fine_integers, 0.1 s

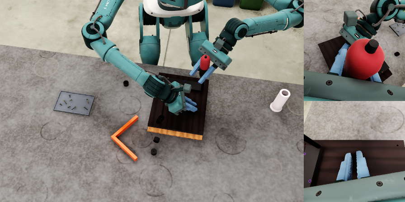R 554 -18 826, 4 72 -69, 100 -4 2, 11. L 505 -9 951, 45 -64 -62, -82 -57 0, 34. Base. Camera 1154 -239 1830, -54 6 -84, 10 100 0
55392,-1795,82559,-17776,-17276,-7777,1101,50516,-872,95139,22260,-11658,10799,3365,0,0,0

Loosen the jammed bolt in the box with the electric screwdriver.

55005,-2020,79899,-18011,-17514,-7230,1134,50924,-648,95227,22328,-11778,10834,1007,17,14,1
